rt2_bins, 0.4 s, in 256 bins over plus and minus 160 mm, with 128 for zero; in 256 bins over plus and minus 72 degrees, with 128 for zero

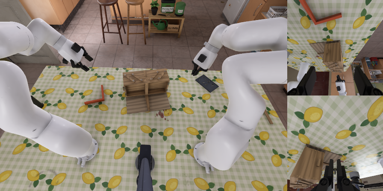R 516 -301 177, -26 32 -91, -77 -64 -1, 6. L 479 352 256, 0 -57 -82, 100 0 0, 75. Camera -89 3 796, 55 2 -83, 4 -100 0

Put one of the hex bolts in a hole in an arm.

0 128 192 160 158 106 179 239 128 128 128 128 128 128 40
